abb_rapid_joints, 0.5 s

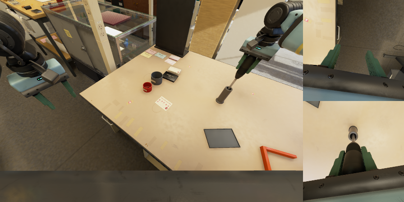R joints 119 43 -93 54 92 -93 58, 627 -430 244, 1 -1 -100, 73 68 0, 36. L joints 103 61 -64 119 -86 107 -76, 421 301 272, 0 1 -100, -73 68 1, 60. Torso joints 435. Base. Head 0 52. Camera 173 0 579, 62 0 -79, 0 -100 0
T_ROB_R: MoveAbsJ [118.8,42.8,-92.7,53.7,92.0,-92.7,58.0], vmax, fine, tool0;
T_ROB_R: g_MoveTo 35.9;
T_ROB_L: MoveAbsJ [102.8,61.2,-64.2,119.2,-86.3,107.1,-75.6], vmax, fine, tool0;
T_ROB_L: g_MoveTo 59.8;
Set_torso [435.5];
Set_base [0.0,0.0,0.0];
Set_head [-0.1,52.0];

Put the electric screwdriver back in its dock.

T_ROB_R: MoveAbsJ [113.4,43.7,-93.9,55.6,91.6,-86.3,58.9], vmax, fine, tool0;
T_ROB_R: g_MoveTo 25.9;
T_ROB_L: MoveAbsJ [102.8,61.3,-64.1,119.3,-86.3,107.1,-75.6], vmax, fine, tool0;
Set_base [-0.1,-0.1,0.0];
